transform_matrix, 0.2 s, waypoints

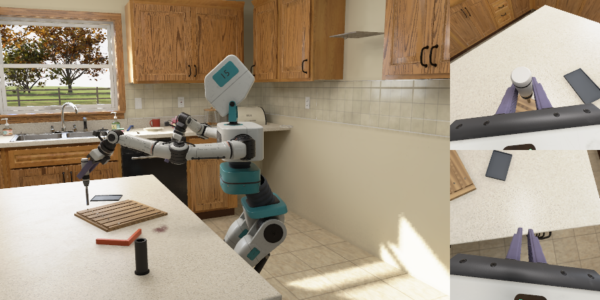R 419 -270 170, 41 0 -91, 0 -100 0, 14. L 800 133 186, 65 -26 -71, -37 -93 0, 32. Base. Camera 361 2025 594, -12 -98 -16, -99 12 -1
right matrix: 0.911 -0.001 0.413 0.419 0.001 -1.000 -0.003 -0.270 0.413 0.003 -0.911 0.170; gripper: 0.014
left matrix: 0.660 -0.370 0.654 0.800 -0.260 -0.929 -0.263 0.133 0.705 0.004 -0.709 0.186; gripper: 0.032
base: 0.000 0.000 0.000

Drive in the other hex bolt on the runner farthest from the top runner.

right matrix: 0.910 -0.008 0.414 0.418 -0.007 -1.000 -0.004 -0.271 0.414 0.001 -0.910 0.169
left matrix: 0.659 -0.367 0.656 0.801 -0.259 -0.930 -0.260 0.133 0.706 0.001 -0.708 0.177; gripper: 0.000
